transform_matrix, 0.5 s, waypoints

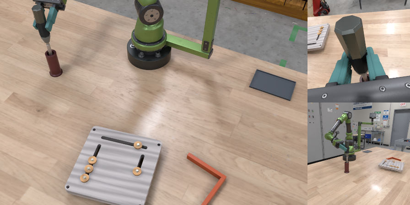R 241 -266 218, 88 22 -43, 25 -97 0, 31. Camera 917 466 957, -57 -28 -77, -44 90 1
matrix: 0.413 0.246 0.877 0.241 0.102 -0.969 0.224 -0.266 0.905 -0.003 -0.425 0.218; gripper: 0.031

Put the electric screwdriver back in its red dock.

matrix: 0.414 0.246 0.877 0.240 0.102 -0.969 0.224 -0.266 0.905 -0.003 -0.426 0.165; gripper: 0.000
